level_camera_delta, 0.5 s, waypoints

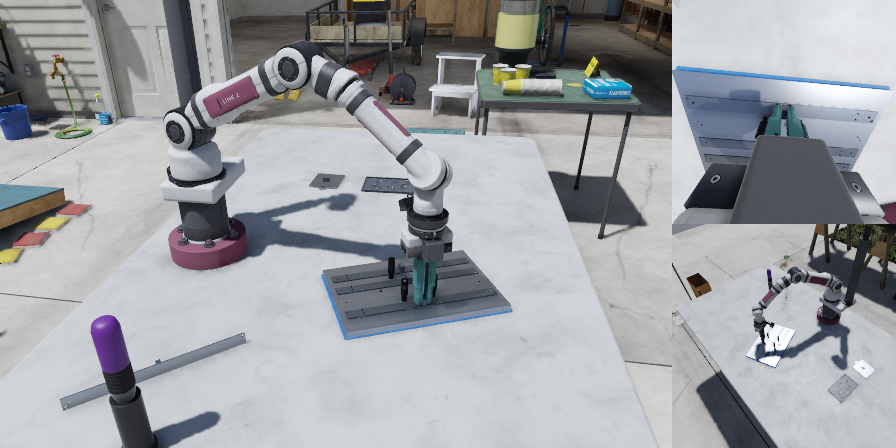R 144 565 787, 0 100 0, -98 0 -22, 7. Camera 1355, -1 46 89, 100 3 0

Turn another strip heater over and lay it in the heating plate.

R500503500500500500493
